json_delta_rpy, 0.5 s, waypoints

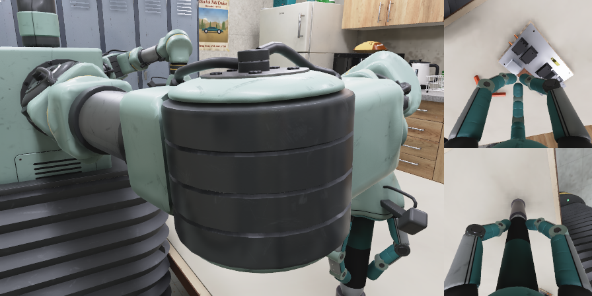R 348 -463 142, 1 0 -100, -64 77 -1, 27, tips 0 -22 146, 19 12 146, -18 10 146. L 418 299 211, 0 0 -100, -12 99 0, 7, tips 0 12 147, 10 -6 147, -10 -6 147. Base. Camera -8 -716 421, 48 83 -27, 87 -50 1

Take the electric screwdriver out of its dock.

{"right": {"position": {"x": -0.5, "y": -0.9, "z": 48.5}, "rotation": {"roll": 0.2, "pitch": 0.3, "yaw": 0.0}, "grip": 0.09, "thumb": {"thumb_x": 0.0, "thumb_y": 30.2, "thumb_z": -18.3}, "index": {"index_x": -35.7, "index_y": -21.7, "index_z": -28.6}, "middle": {"middle_x": 35.9, "middle_y": -20.3, "middle_z": -29.3}}, "left": {"position": {"x": 0.2, "y": -1.2, "z": 0.2}, "grip": 0.06, "thumb": {"thumb_x": 0.0, "thumb_y": 0.2, "thumb_z": 0.1}, "index": {"index_x": 0.3, "index_y": -0.3, "index_z": 0.2}, "middle": {"middle_x": -0.3, "middle_y": -0.2, "middle_z": 0.2}}, "base": {"forward": 0.0, "left": -0.2, "turn_left": 0.0}}
